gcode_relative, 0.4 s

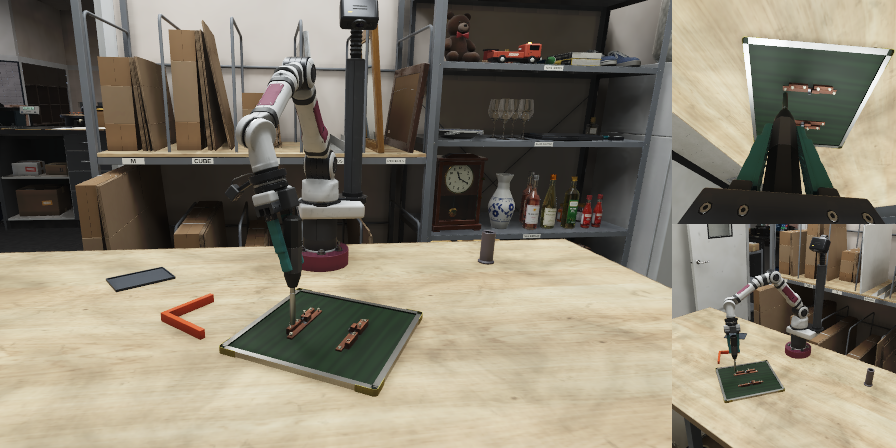R 459 -98 927, 16 25 -95, -84 54 0, 33. Camera 1264 -126 1212, -96 13 -25, 13 99 2

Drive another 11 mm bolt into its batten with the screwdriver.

G91 G1 X0.0 Y0.0 Z0.0 A0.0 B0.0 C0.0 S1.4
